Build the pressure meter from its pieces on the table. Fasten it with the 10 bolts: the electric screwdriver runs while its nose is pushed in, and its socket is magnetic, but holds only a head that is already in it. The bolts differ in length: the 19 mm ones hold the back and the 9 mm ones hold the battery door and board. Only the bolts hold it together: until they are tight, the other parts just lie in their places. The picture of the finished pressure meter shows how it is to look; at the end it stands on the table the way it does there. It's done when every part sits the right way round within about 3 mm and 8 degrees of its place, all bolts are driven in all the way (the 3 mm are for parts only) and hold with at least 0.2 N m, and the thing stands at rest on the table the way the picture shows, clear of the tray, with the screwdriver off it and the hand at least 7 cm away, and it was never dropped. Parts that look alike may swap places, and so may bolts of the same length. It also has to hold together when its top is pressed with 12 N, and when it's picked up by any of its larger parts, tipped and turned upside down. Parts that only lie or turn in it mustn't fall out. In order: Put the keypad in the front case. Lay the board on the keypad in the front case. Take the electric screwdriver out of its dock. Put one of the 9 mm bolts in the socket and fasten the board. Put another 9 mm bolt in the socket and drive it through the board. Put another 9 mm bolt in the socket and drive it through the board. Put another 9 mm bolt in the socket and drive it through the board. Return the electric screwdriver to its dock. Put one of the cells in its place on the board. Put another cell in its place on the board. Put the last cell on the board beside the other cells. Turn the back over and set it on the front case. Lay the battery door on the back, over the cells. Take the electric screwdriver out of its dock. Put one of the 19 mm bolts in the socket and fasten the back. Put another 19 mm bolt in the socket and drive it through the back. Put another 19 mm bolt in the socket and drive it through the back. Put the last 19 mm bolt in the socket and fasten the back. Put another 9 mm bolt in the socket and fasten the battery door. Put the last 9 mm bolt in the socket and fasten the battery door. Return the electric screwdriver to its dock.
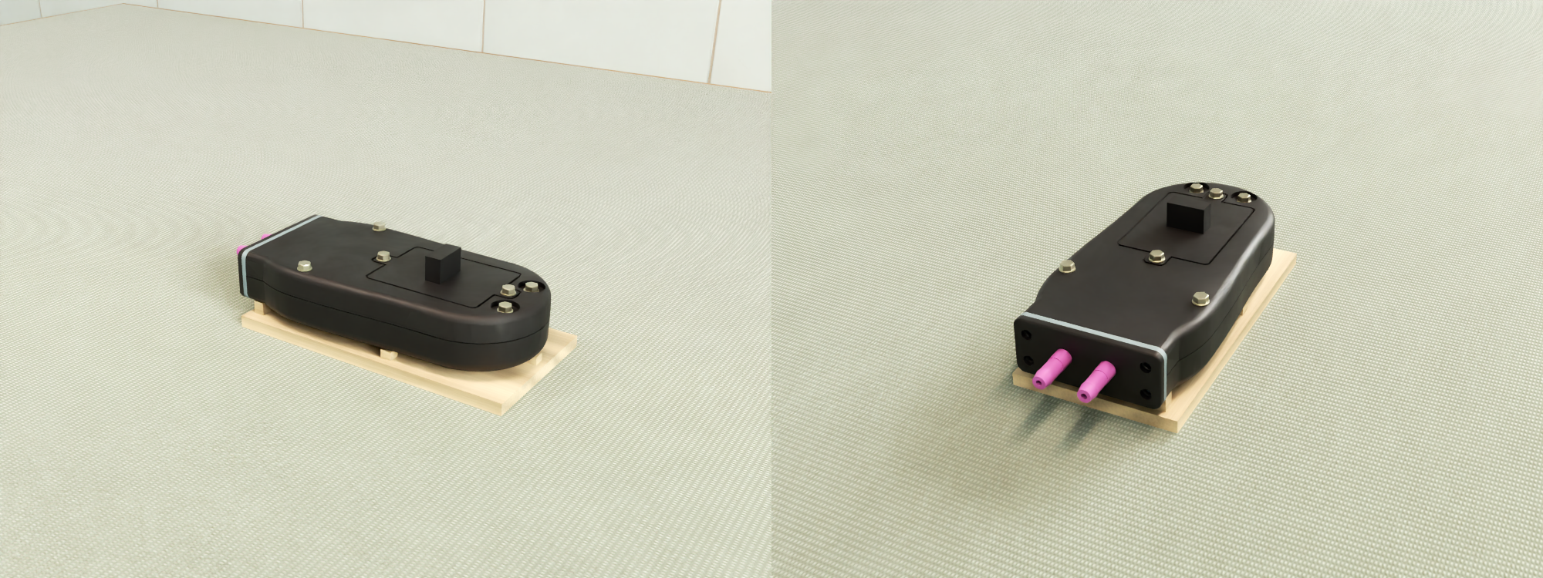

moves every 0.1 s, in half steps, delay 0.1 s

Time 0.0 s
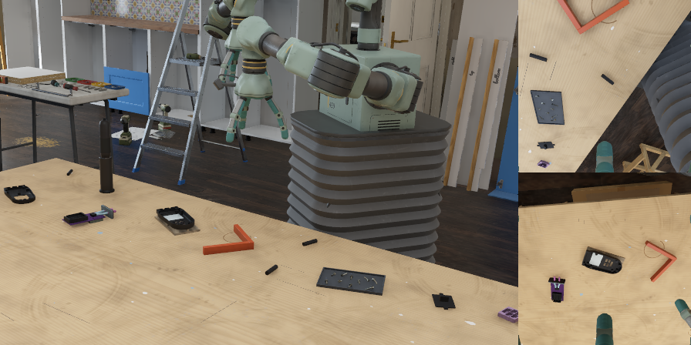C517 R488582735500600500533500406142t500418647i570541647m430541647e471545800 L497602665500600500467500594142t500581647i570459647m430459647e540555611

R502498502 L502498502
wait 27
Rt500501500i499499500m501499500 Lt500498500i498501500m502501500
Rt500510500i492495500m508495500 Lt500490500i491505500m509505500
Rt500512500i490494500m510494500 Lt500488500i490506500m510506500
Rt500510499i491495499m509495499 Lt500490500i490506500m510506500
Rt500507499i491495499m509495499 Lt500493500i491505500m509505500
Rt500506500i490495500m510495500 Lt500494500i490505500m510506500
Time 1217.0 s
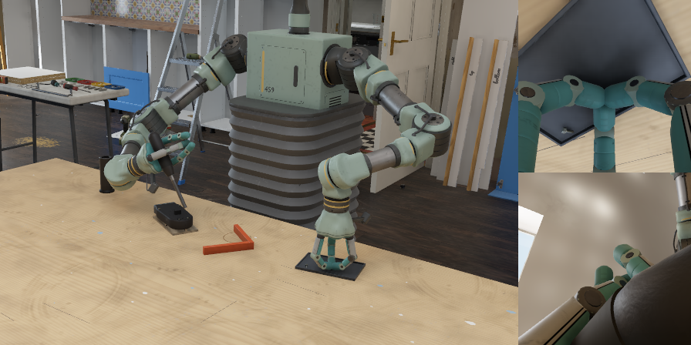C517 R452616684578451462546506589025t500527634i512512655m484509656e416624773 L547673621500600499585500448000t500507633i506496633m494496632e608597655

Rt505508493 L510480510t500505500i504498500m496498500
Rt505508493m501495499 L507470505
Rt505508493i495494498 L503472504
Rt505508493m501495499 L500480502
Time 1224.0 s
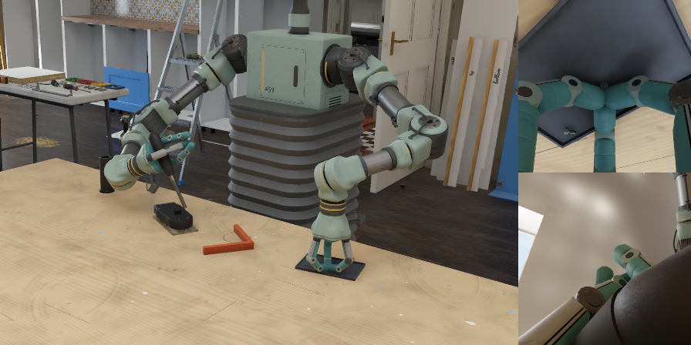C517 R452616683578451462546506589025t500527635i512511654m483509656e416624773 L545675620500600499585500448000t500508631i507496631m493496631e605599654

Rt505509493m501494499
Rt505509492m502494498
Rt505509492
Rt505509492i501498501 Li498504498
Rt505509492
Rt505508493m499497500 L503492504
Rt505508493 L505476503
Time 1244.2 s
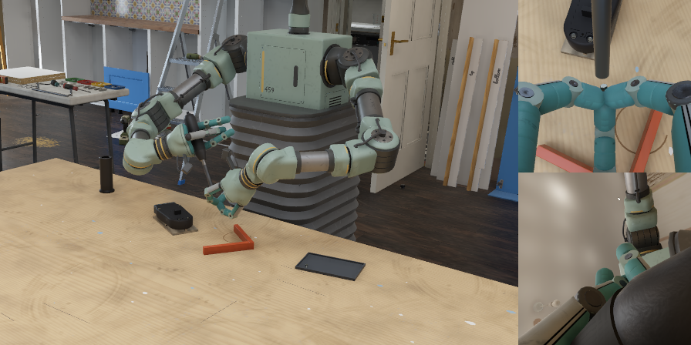C517 R478604681593464501513535593029t500527635i514514656m482510657e421614751 L476650664447564556541462583000t500507632i506495632m494497631e575607651

Rt505508493i496494498m502494499
Rt505508493m504494498
Rt505509493
Rt505509493 Lt500497498
Rt505509492i500495498m502495499
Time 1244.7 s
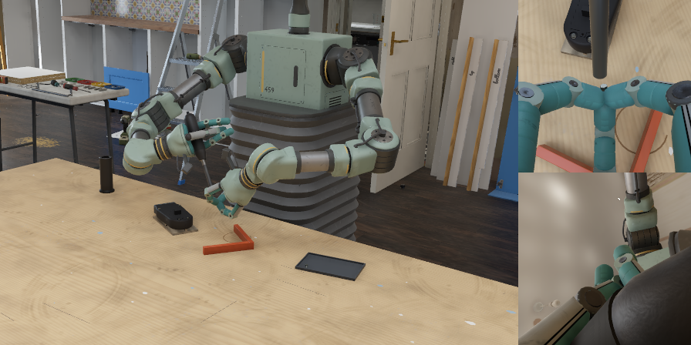C517 R478604681593464501513535593021t500524637i511512655m487507655e421614751 L476650664447564556541462583000t500507632i506495632m494497631e575607651

Rt505510491m502495499
Rt505510491i501495498m501495499
Rt505509492i502497498m500495499
Rt505509492i501496498
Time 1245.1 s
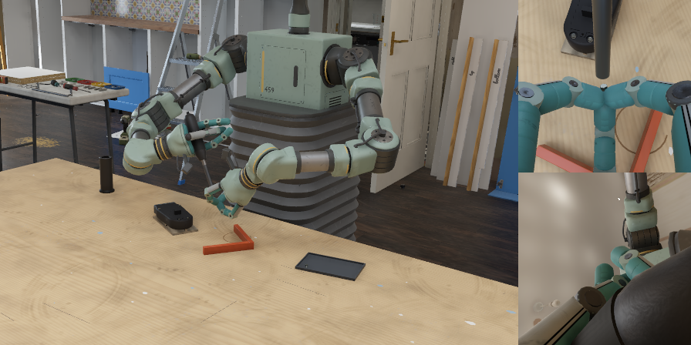C517 R478604681593464501513535593020t500527635i509510652m487507654e421614751 L476650664447564556541462583000t500507632i506495632m494497631e575607651

Rt505509493i502497499m500495499
Rt505508493i504499501m499496500
Rt505509492i503499501
Rt505509491i505500502m499496500
Rt505509492i502498501
Rt505508493i503499502m500496500
Rt505508493i501498501
Rt505508493
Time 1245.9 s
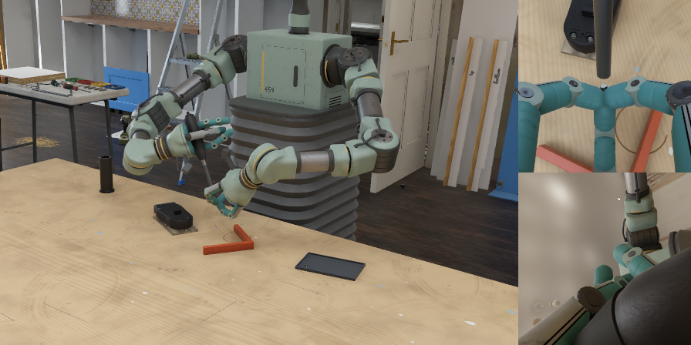C517 R478604681593464501513535593026t500527634i513512655m483509656e421614751 L476650664447564556541462583000t500507632i506495632m494497631e575607651

Rt505508493i499497500
Rt505508493
Rt505508493i499497500
Rt505508493i500497500m502495498
Rt505508493i500498500
Rt505508493i501498500
Rt505508493m501496499
Rt505508493m500496500
Rt505508493i500497500
Rt505508493
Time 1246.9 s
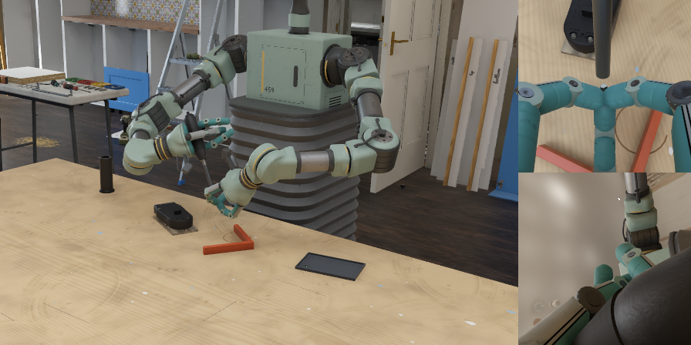C517 R478604681593464501513535593026t500527634i514513656m485508655e421614751 L476650664447564556541462583000t500507632i506495632m494497631e575607651

Rt505508493
Rt505508493i499496500
R502496502500500502500t505508493m501496499
R506496497503500504500t505508493
R507496495505500505500t505508493i500496500
R509496492507500507500t505508493i498496499
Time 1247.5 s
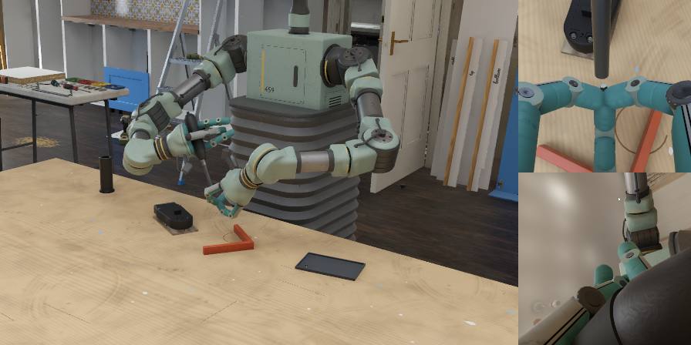C517 R479604681594465500513534593027t500527634i515514656m486507655e421614750 L476650664447564556541462583000t500507632i506495632m494497631e575607651

R511496492507500507500t505508493i497495499
R511496492507500507500t505508493
R510496490507500507500t505508493i497494499e501486485 L500496502
R510498490507500507500t505508493i499495499
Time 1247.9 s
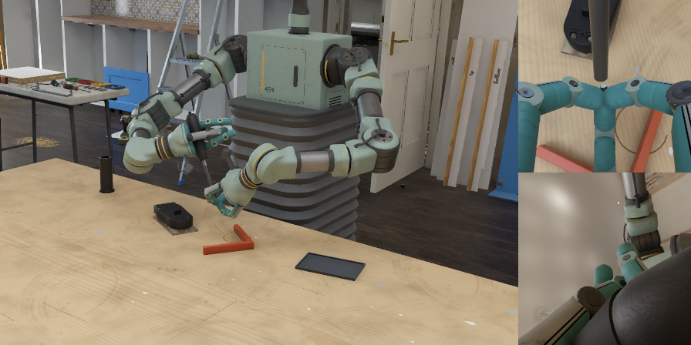C517 R480604679594467499512531594026t500527634i514514656m486507655e422612749 L476650664447564556541462583000t500507632i506495632m494497631e575607651

R510496490507500507500t505508493i498494499
R510496490507500507500t505508493i499495499
R509494492507500507500t505508493i498494498
R509496492507500507500t505508493i500495499
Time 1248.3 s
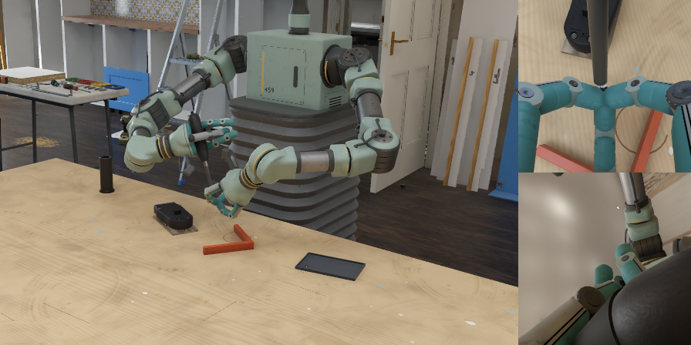C517 R481604677595470498511527596025t500527634i512513656m486507655e422611748 L476650664447564556541462583000t500507632i506495632m494497631e575607651

R509496492507500507500t505508493i501496499
R510496490507500507500t505508493i501496499
R510496490507500507500t505508493i502496498m501497500
R510496490507500507500t505508493
